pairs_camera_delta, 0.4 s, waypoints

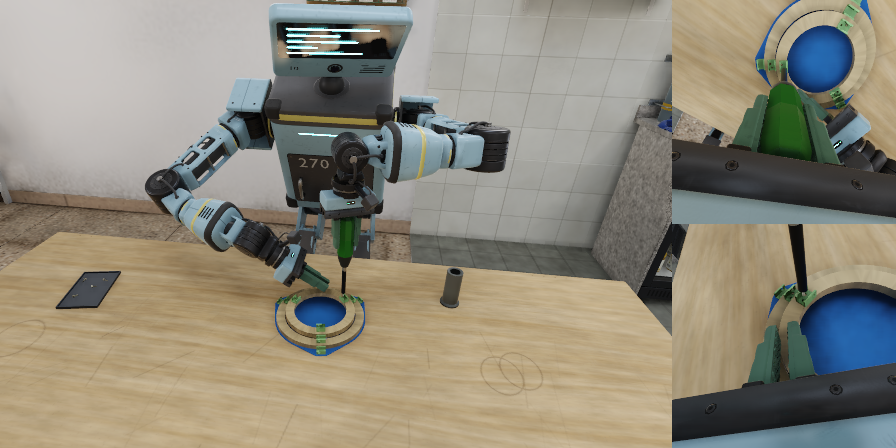R -32 150 1011, 82 54 18, -12 47 -88, 10. L 22 39 912, -3 88 47, -96 11 -27, 33. Base. Camera 656, 2 -88 -47

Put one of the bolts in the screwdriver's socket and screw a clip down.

R: position x=+0 y=+6 z=+2 rotation rx=+0.1 ry=+0.1 rz=+0.0 grip=+1 | L: position x=+0 y=+6 z=+4 grip=-33 | base forward=+0 left=+0 turn_left=+0.0
